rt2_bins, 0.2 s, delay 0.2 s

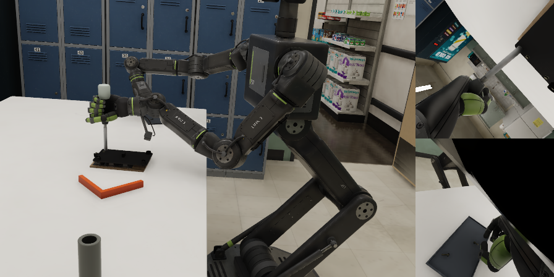R 415 -466 39, -17 -4 -99, -26 97 0, 0, tips 17 36 106, 19 58 108, 6 44 74, -10 40 66, -21 39 60. L 650 -1 151, 86 51 -4, -50 86 12, 0, tips 35 -65 102, 20 -39 67, 5 -37 67, -9 -33 63, -21 -31 61. Base. Camera 553 1269 507, -22 -92 -31, -98 21 7

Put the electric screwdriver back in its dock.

0 128 128 128 128 128 128 255 128 128 128 128 128 128 128 128 128 128 128 128 128 128 128 128 128 127 128 128 128 255 128 128 128 128 128 128 128 127 128 128 128 128 128 128 128 128 128 128
